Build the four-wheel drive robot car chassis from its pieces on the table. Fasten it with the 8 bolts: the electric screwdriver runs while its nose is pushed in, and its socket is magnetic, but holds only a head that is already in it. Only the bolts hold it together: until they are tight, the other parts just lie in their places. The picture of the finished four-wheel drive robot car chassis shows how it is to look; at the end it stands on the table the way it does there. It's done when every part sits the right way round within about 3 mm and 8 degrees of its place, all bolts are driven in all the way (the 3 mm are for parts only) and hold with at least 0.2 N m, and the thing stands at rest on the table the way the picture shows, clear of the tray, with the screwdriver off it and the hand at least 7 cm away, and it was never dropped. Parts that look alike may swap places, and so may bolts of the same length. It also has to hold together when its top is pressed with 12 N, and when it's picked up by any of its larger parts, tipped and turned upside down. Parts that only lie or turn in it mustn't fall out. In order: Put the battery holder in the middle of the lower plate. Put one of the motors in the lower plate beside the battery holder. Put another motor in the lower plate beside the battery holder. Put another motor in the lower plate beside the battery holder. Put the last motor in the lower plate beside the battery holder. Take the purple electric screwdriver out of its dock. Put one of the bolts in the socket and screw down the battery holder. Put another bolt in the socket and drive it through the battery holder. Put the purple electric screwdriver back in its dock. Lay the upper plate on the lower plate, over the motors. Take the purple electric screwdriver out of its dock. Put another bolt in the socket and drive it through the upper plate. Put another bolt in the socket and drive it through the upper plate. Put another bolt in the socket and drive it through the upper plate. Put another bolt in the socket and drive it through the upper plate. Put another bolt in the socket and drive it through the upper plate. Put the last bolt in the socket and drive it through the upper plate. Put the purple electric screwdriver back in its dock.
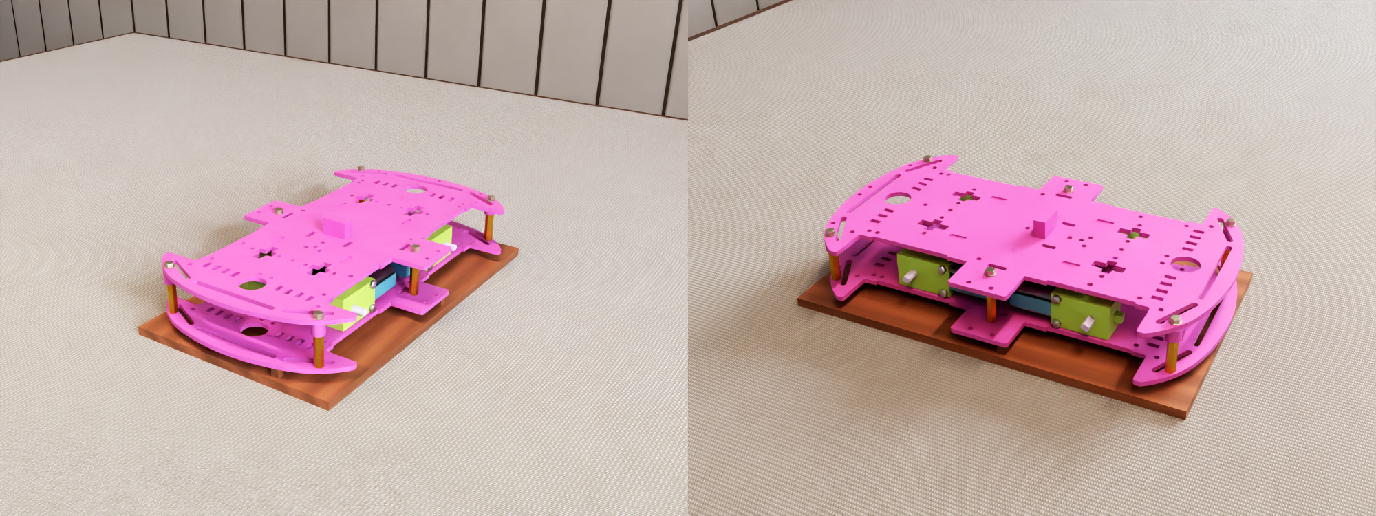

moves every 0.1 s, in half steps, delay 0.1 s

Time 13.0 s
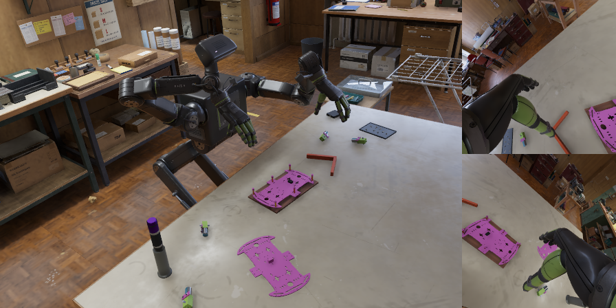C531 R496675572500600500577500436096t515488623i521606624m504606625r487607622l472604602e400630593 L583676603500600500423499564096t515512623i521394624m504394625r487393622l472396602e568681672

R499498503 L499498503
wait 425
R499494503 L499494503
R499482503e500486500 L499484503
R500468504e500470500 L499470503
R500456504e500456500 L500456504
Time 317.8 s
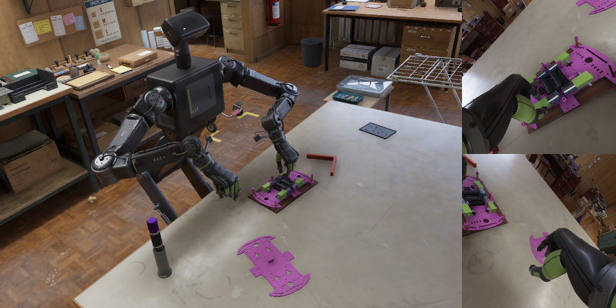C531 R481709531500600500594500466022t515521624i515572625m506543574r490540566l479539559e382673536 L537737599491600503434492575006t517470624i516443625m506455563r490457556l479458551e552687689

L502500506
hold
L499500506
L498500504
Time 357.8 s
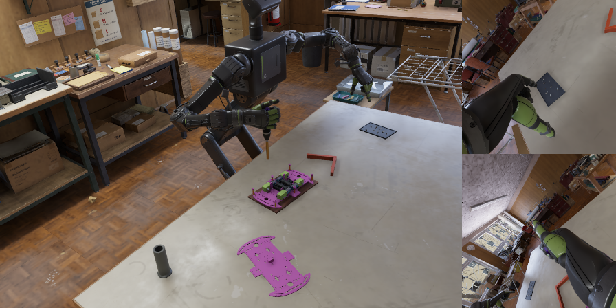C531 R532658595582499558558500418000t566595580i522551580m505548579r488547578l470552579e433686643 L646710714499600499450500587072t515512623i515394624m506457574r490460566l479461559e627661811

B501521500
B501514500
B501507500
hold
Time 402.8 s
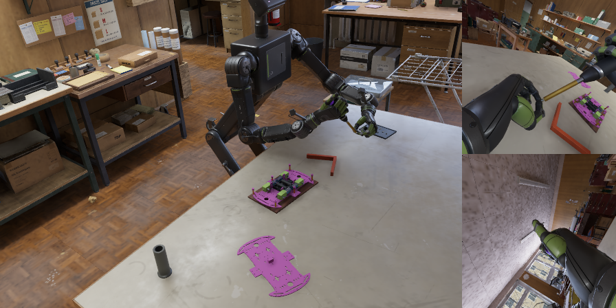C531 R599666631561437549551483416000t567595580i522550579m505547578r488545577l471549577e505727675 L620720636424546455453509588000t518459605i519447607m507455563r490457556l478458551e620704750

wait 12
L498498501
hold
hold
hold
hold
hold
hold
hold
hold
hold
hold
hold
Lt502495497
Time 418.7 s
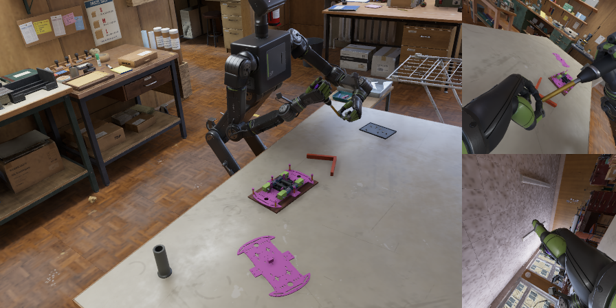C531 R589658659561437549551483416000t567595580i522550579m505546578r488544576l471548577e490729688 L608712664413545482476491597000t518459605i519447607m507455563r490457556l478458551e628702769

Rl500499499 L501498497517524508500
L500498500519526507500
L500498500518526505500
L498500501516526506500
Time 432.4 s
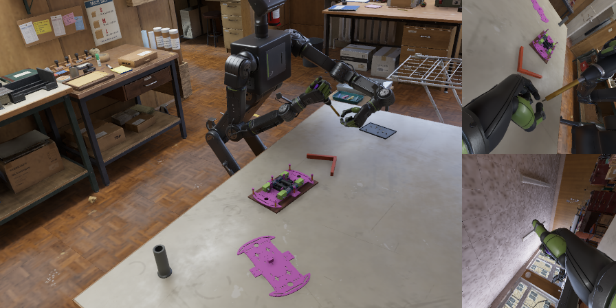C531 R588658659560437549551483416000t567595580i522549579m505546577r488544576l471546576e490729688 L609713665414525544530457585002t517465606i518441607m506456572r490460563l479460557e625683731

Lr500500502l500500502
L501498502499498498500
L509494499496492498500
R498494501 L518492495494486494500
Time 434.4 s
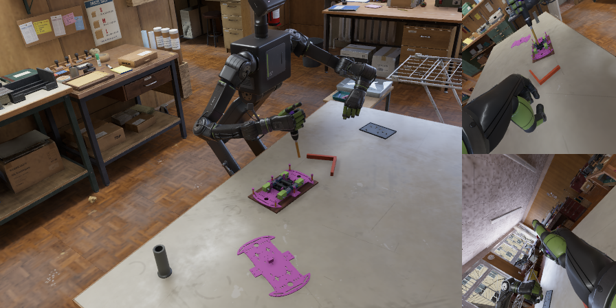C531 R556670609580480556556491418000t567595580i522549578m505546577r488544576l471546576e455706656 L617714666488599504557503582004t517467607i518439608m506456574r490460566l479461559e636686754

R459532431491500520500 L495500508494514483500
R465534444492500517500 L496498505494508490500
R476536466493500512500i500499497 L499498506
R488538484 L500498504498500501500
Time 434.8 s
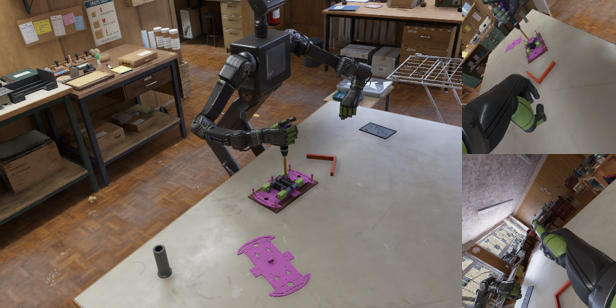C531 R548678596582493557557494418000t567595580i522549578m505546577r488544576l471546576e453700650 L617714666500600501565500576004t517467607i518439608m506456574r490460566l479461559e636685755

R495530496 L499498503
R499518503i500499496r500500497
R500506504499500503500
hold
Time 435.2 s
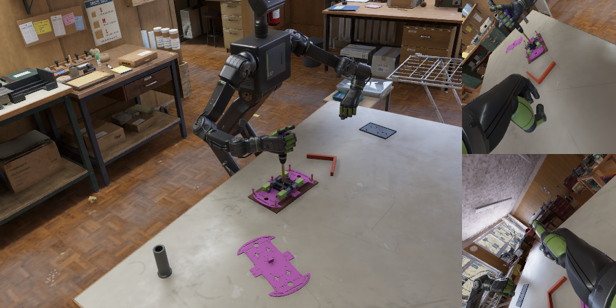C531 R546685593582495558557494418000t567595580i522549578m505546577r488544576l471546576e455702650 L617714667499600500565500576004t517467607i518439608m506456574r490460566l479461559e636685755

R499496503
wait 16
R501498502
R502502499
R503504498l500499498
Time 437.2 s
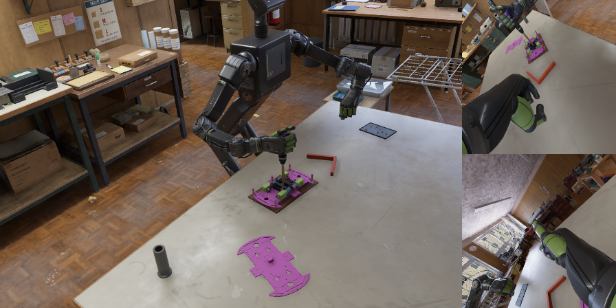C531 R546686593582495558557494418000t567595580i522549578m505546577r488544576l471546576e455702650 L617714667499600500565500576004t517467607i518439608m506456574r490460566l479461559e636685755

R502504499
R501502502
R499502503
Rr500500497
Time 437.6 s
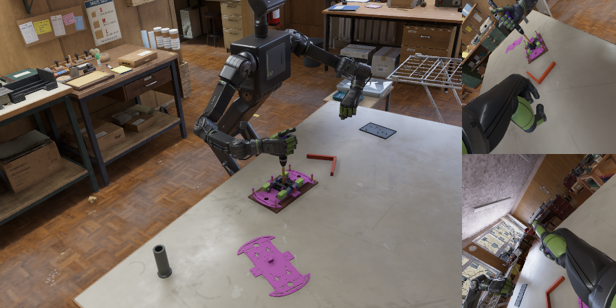C531 R547687592582495558557494418000t567595580i522548578m505546577r488544576l471546576e456703650 L617714667499600500565500576004t517467607i518439608m506456574r490460566l479461559e636685755

R498500504
R498500504
R498502504
hold
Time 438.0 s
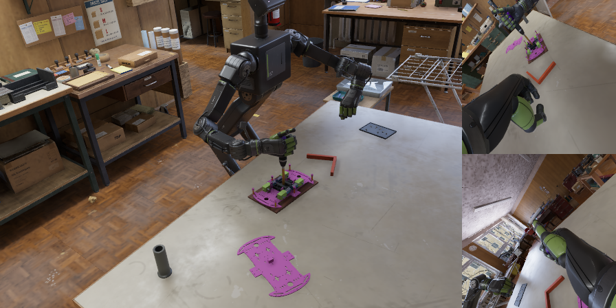C531 R546688593582495558557494418000t567595580i522548578m505546577r488544576l471546576e456703650 L617714667499600500565500576004t517467607i518439608m506456574r490460566l479461559e636685755

R499496503
hold
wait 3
R499496503498500501500
hold
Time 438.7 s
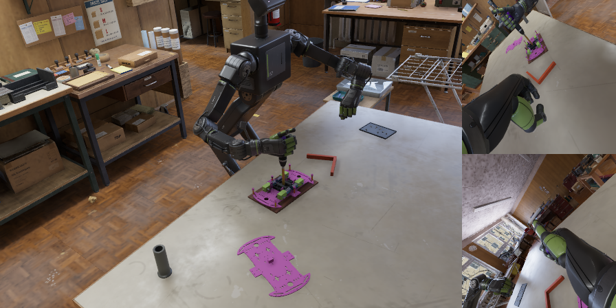C531 R546688593582495558557494418000t567595580i522548578m505546577r488544576l471546576e456703650 L617714667499600500565500576004t517467607i518439608m506456574r490460566l479461559e636685755

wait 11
R500498504
R500500507
hold
R498500504
R498500501
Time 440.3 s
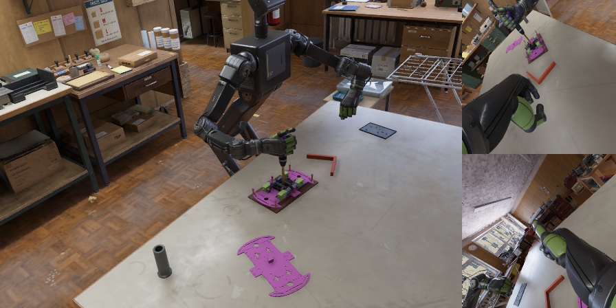C531 R546688593582496558557494418000t567595580i522548578m505546577r488544576l471546576e456703650 L617714667499600500565500576004t517467607i518439608m506456574r490460566l479461559e636685755

R499498498
hold
R501498502
R502498503
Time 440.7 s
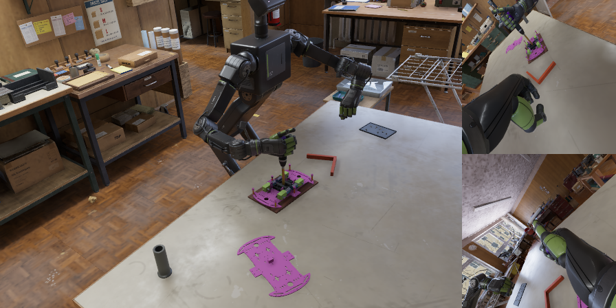C531 R546688593582496558557494418000t567595580i522548578m505546577r488544576l471546576e456703650 L617714667499600500565500576004t517467607i518439608m506456574r490460566l479461559e636685755

R502498503
R500496504
R499496506
R497496507
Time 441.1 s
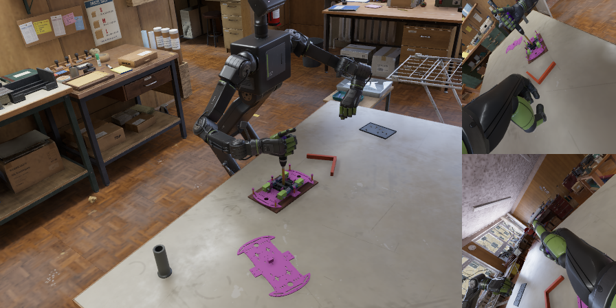C531 R547688593582496558557494418000t567595580i522548578m505546577r488544576l471546576e456703650 L617714667499600500565500576004t517467607i518439608m506456574r490460566l479461559e636685755

R496498505
R496496500
hold
R501498497
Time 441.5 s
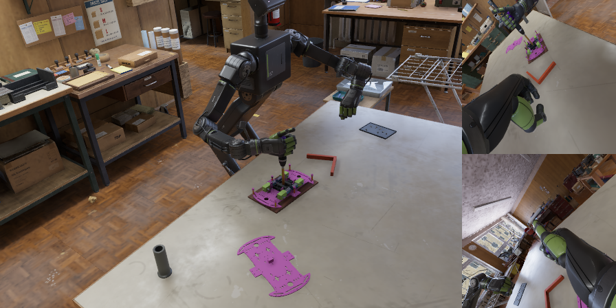C531 R546688593582496558557494418000t567595580i522548578m505546577r488544576l471546576e456703650 L617714667499600500565500576004t517467607i518439608m506456574r490460566l479461559e636685755

R502498499
R502498503
hold
hold
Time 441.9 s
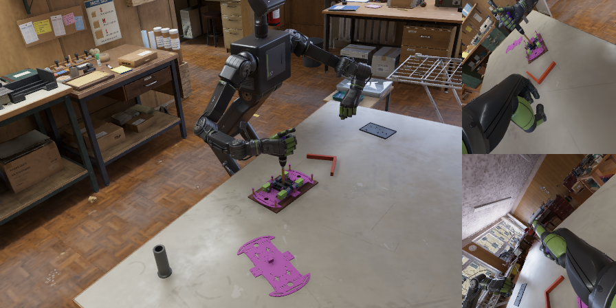C531 R546688593582496558557494418000t567595580i522548578m505546577r488544576l471546576e456703650 L617714667499600500565500576004t517467607i518439608m506456574r490460566l479461559e636685755

hold
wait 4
Re579570528
hold
R502498503
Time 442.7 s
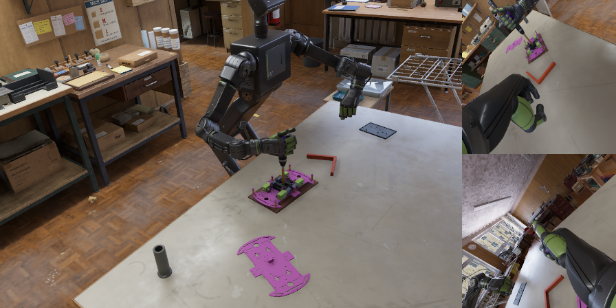C531 R546688593581496558558494418000t567595580i522548578m505546577r488544576l471546576e462709652 L616714667499600500565500576004t517467607i518439608m506456574r490460566l479461559e636685755

R499498506498500501500m501500496
hold
hold
hold
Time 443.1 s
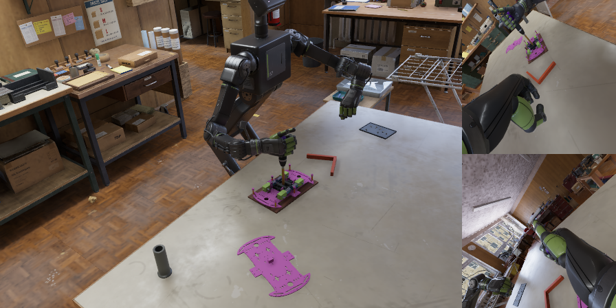C531 R546688593582496557557494418000t567595580i522548578m505546577r488543576l471546575e466712654 L617714667499600500565500576004t517467607i518439608m506456574r490460566l479461559e636685755

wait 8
R501498502
hold
R502496503
hold
R500498504
R499498506
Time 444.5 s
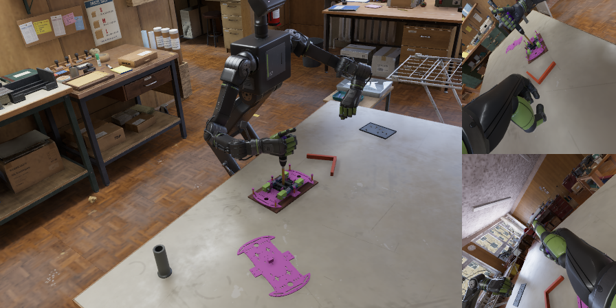C531 R547688593582496557557494418000t567595580i522548578m505545577r488543576l471546575e466712653 L617714667499600500565500576004t517467607i518439608m506456574r490460566l479461559e636685755

R496498505
hold
R497496499
R499498498
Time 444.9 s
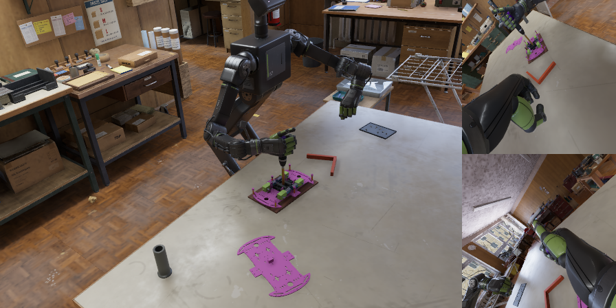C531 R546688593582496557557494418000t567595580i522548578m505545577r488543576l471546575e466712654 L617714667499600500565500576004t517467607i518439608m506456574r490460566l479461559e636685755

R502498499
R503498501
R504498502
R503496505
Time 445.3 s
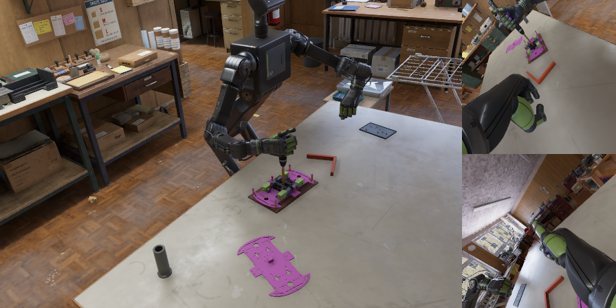C531 R547688593582496557557494418000t567595580i522548578m505545577r488543576l471546576e466712653 L617714667499600500565500576004t517467607i518439608m506456574r490460566l479461559e636685755

R500496507
Rr500500497
R498498504
R497498502
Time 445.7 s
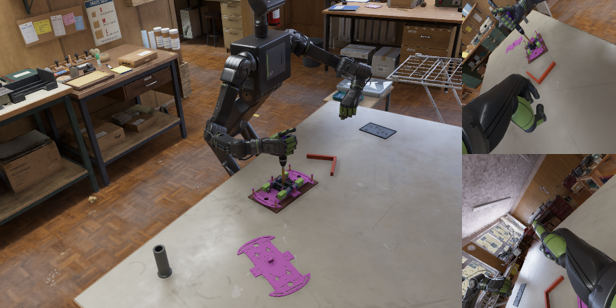C531 R547688593582497557557494418000t567595580i522548578m505545577r488543576l471546575e466712654 L617714666499600500565500576004t517467607i518439608m506456574r490460566l479461559e636685755

hold
R499496503
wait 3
Re546526509
hold
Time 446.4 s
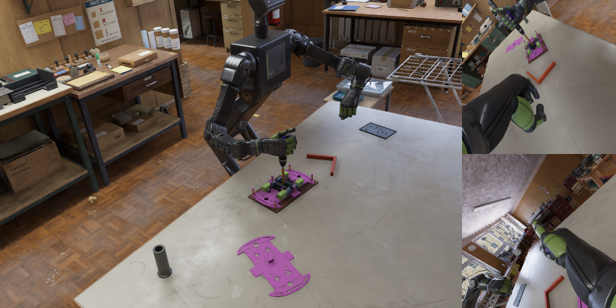C531 R547688593582496557557494418000t567595580i522548578m505545577r488543576l471546575e466712654 L617714667499600500565500576004t517467607i518439608m506456574r490460566l479461559e636685755

hold
hold
hold
hold
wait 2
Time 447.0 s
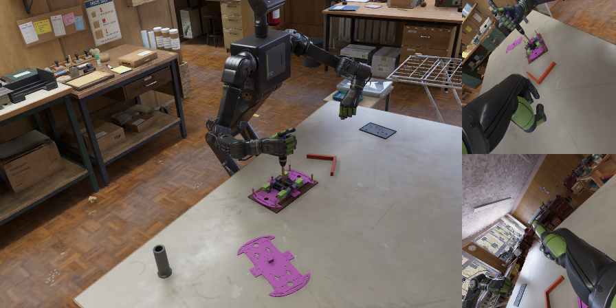C531 R547688593582496557557494418000t567595580i522548578m505545577r488543576l471546575e472715655 L617714667499600500565500576004t517467607i518439608m506456574r490460566l479461559e636685755

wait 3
R501492502
R502490503
R500488504
R499490503
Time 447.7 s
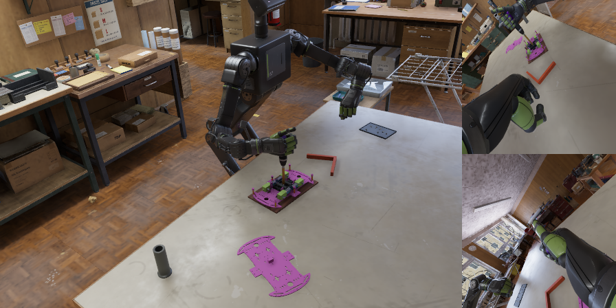C531 R547687593582496557557494418000t567595580i522548578m505545577r488543576l471546575e472715655 L617714667499600500565500576004t517467607i518439608m506456574r490460566l479461559e636685755

hold
hold
hold
hold
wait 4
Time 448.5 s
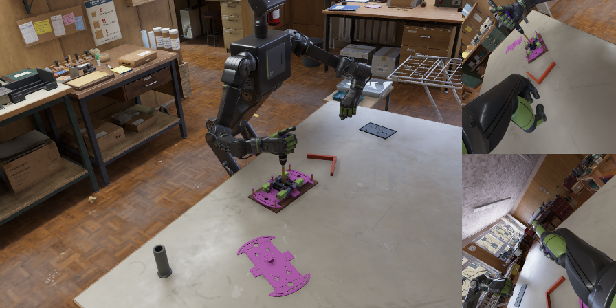C531 R547687593582496557557494418000t567595580i522548578m505545577r488543576l471546575e472715654 L617714667499600500565500576004t517467607i518439608m506456574r490460566l479461559e636685755

hold
hold
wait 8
R499500503
R500502504
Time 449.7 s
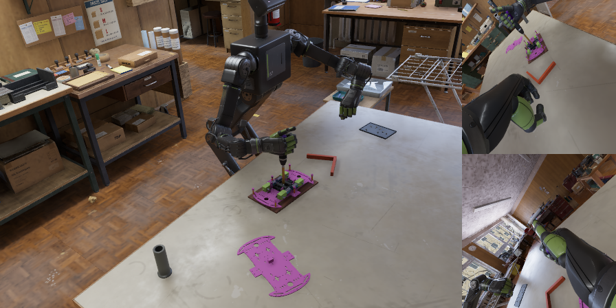C531 R547687593582496557557494418000t567595580i522548578m505545577r488543576l471546575e472715654 L617714667499600500565500576004t517467607i518439608m506456574r490460566l479461559e636685755

R502500503
R502500503
R499500503
R499500503
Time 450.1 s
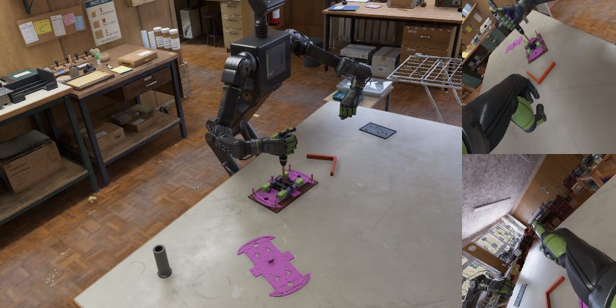C531 R547688593582496557557494418000t567595580i522548578m505545577r488543576l471546575e472715655 L617714667499600500565500576004t517467607i518439608m506456574r490460566l479461559e636685755

R499500503
hold
hold
R500498504
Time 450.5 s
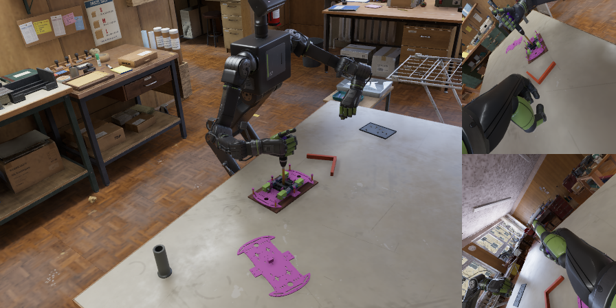C531 R547688593582496557557494418000t567595580i522548578m505545577r488543576l471546575e472715655 L617714667499600500565500576004t517467607i518439608m506456574r490460566l479461559e636685755

hold
R499498503
hold
hold
hold
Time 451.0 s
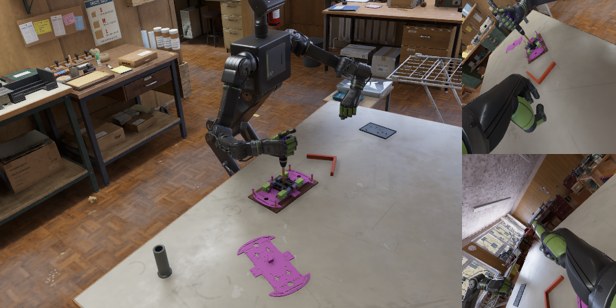C531 R547689593582496557557494418000t567595580i522548578m505545577r488543576l471546575e472715655 L617714667499600500565500576004t517467607i518439608m506456574r490460566l479461559e636685755

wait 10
R499500503
R499504503
R500508504
R500510504
hold
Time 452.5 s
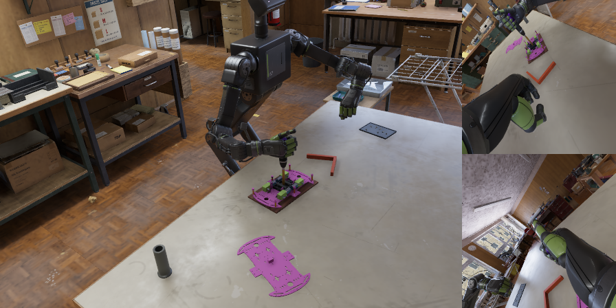C531 R547690593582496557557494418000t567595580i522548578m505545577r488543576l471546575e472716655 L617714667499600500565500576004t517467607i518439608m506456574r490460566l479461559e636685755

hold
hold
hold
hold
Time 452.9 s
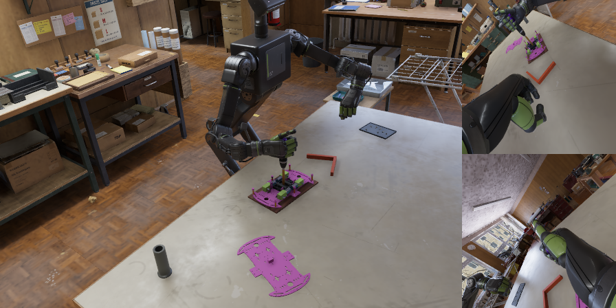C531 R547690593582497557557493418000t567595580i522548578m505545577r488543576l471546575e472716655 L617714667499600500565501576004t517467607i518439608m506456574r490460566l479461559e636685755

hold
Re509506504
R498506501
hold
